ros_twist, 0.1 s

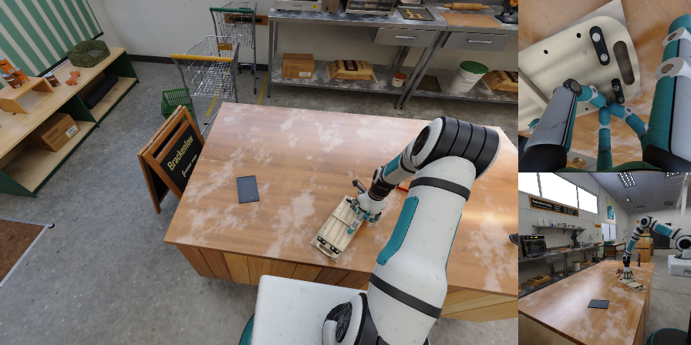R 541 -178 15, -6 -2 -100, -32 -95 4, 7, tips 0 -11 132, 112 -37 130, 7 10 132, -7 9 132, -110 -36 131. Base. Camera 18 197 900, 61 9 -78, 15 -99 0

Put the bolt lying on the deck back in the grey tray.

twist: {linear: {x: -0.002, y: -0.003, z: 0.023}, angular: {x: 0.00, y: 0.00, z: 0.00}}
gripper: {position: 0.002}
thumb: {thumb_x: 0.000, thumb_y: 0.000, thumb_z: 0.000}
index: {index_x: -0.010, index_y: 0.004, index_z: 0.010}
middle: {middle_x: 0.000, middle_y: 0.000, middle_z: 0.000}
ring: {ring_x: 0.000, ring_y: 0.000, ring_z: 0.000}
little: {little_x: 0.011, little_y: 0.002, little_z: 0.014}
cmd_vel: {linear: {x: 0.000, y: 0.000}, angular: {z: 0.00}}
